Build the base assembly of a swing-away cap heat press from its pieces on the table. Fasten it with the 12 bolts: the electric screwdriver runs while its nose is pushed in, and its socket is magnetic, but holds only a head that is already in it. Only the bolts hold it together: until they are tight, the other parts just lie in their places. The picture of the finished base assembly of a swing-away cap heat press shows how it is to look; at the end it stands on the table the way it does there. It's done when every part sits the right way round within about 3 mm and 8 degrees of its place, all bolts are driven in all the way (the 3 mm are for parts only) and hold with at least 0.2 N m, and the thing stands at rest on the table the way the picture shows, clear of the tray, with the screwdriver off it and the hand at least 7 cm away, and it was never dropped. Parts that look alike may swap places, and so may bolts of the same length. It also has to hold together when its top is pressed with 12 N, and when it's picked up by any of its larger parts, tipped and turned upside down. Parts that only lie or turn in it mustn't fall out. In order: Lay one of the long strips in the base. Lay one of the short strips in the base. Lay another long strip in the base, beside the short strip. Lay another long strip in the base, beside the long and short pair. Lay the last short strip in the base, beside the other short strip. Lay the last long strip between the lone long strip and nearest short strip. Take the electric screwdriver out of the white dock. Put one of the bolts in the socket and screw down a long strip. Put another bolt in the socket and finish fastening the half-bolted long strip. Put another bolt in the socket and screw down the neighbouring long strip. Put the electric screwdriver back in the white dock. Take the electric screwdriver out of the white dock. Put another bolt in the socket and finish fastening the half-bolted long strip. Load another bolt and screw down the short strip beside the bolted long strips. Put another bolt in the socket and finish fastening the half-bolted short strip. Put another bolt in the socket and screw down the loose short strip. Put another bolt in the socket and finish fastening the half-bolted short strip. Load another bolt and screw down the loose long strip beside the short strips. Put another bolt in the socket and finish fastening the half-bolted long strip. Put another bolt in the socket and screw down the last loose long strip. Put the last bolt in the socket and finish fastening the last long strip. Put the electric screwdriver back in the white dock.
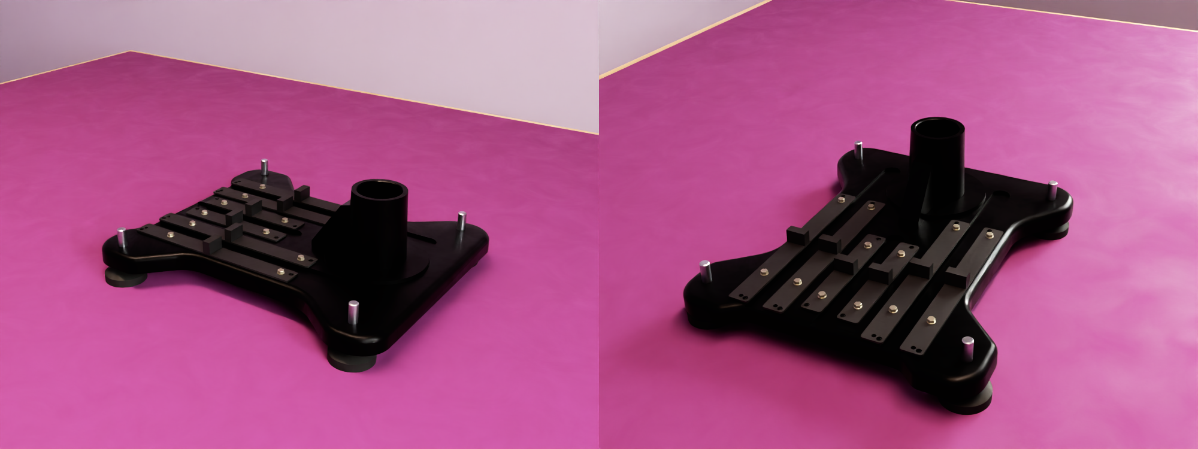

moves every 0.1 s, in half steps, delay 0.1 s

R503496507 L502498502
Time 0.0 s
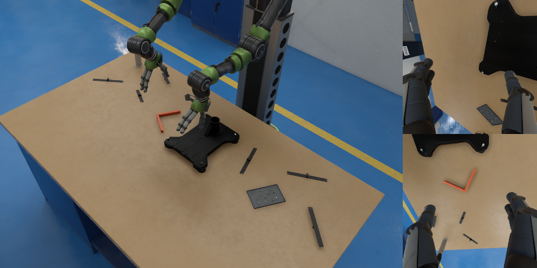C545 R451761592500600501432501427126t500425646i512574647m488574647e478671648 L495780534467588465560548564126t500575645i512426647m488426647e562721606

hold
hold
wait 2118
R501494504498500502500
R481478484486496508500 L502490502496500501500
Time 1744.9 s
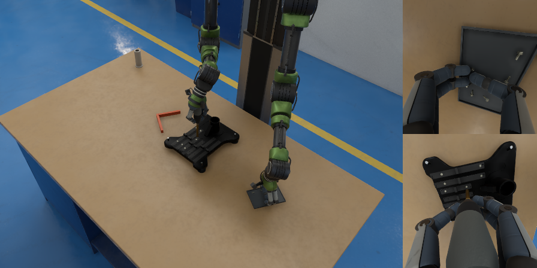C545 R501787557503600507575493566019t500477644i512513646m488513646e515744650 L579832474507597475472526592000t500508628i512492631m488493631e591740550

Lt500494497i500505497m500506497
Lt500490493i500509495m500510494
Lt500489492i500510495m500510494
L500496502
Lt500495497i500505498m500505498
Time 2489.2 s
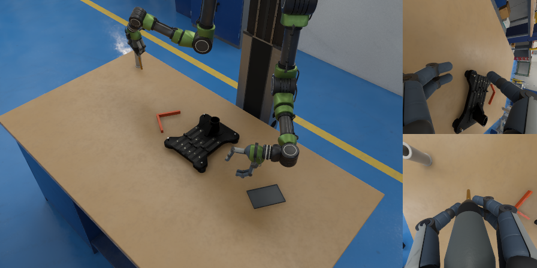C545 R416775680512599502578492438018t500478644i512513646m488514647e505744656 L538790488425566498438430534060t500539638i512462639m488462639e595744566

R453484619501528506500
R457482618501528506500
R463482617500526508500
R470480614500524508500
R479482600501520506500
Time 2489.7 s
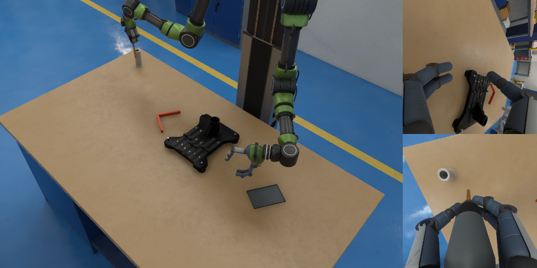C545 R406773706508600499563494423018t500478644i512513646m488514647e490741664 L538790488425566498438430534060t500539638i512462639m488462639e595744566

R486484583501516504500
R493494560501512504500
R496504540
R500506522502504502500
hold
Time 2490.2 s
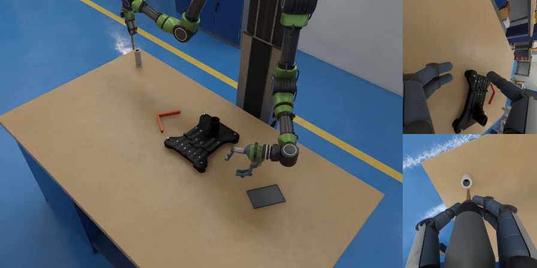C545 R403771723505600498554496416018t500478644i512513646m488514647e483738671 L538790488425566498438430534060t500539638i512462639m488462639e595744566

hold
hold
hold
hold
hold
hold
hold
hold
hold
hold
hold
hold
hold
hold
hold
hold
hold
hold
hold
hold
hold
hold
hold
hold
hold
Ri500485494
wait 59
R509496504
R524502511
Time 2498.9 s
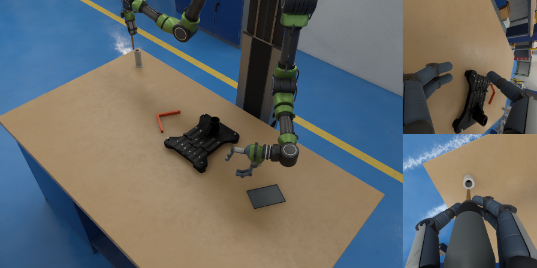C545 R402772724504600499553497416018t500478644i512513646m488514647e483738671 L538790488425566498438430534060t500539638i512462639m488462639e595744566

R533508517
R528512513
R515514507
R506520503
R504530501
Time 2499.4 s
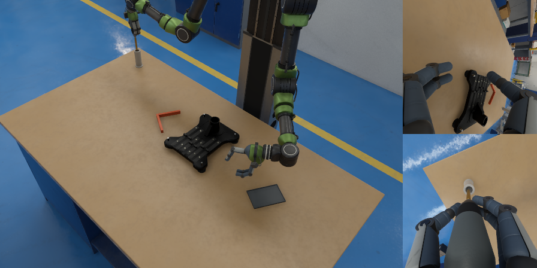C545 R407775727504600499553497416018t500478644i512513646m488514647e487739671 L538790488425566498438430534060t500539638i512462639m488462639e595744566

R502542500
R504554501
R504562501
R504564501
R502562498
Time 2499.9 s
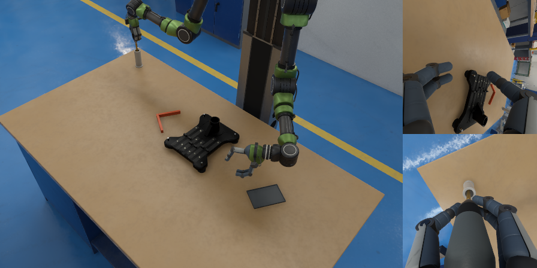C545 R407785727504600498553496416018t500478644i512513646m488514647e488739670 L538790488425566498438430534060t500539638i512462639m488462639e595744566

R502556498
R502546498
R502532500
R504516501
hold
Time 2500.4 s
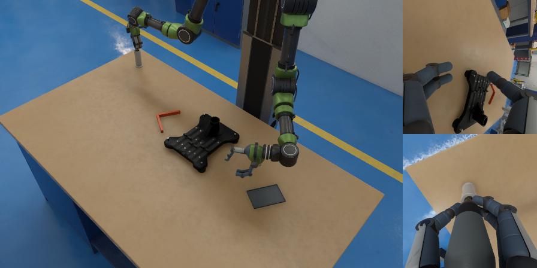C545 R407798727504600498553496416018t500478644i512513646m488514647e489740670 L538790488425566498438430534060t500539638i512462639m488462639e595744566

hold
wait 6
R502496500
R502500500
R502504500
R502508500
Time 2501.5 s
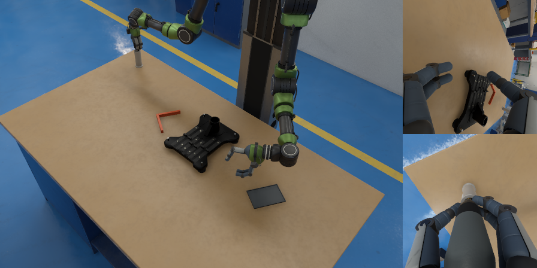C545 R407799727504600499553497416018t500478644i512513646m488514647e489740670 L538790488425566498438430534060t500539638i512462639m488462639e595744566

R502508500
R502494500i500485493
hold
hold
hold
